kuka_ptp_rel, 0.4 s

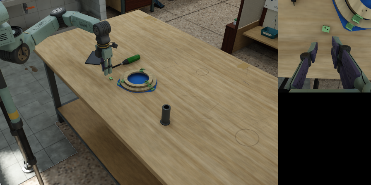R joints -30 95 81 115 81 96 -88, 614 -207 76, 0 0 -100, 3 -100 0, 31. Torso joints 579. Base. Camera -43 -1311 927, 49 61 -62, 78 -63 0

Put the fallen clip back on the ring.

PTP_REL {A1 0.60, A2 -1.30, A3 0.41, A4 -0.84, A5 1.46, A6 0.24, A7 21.92}
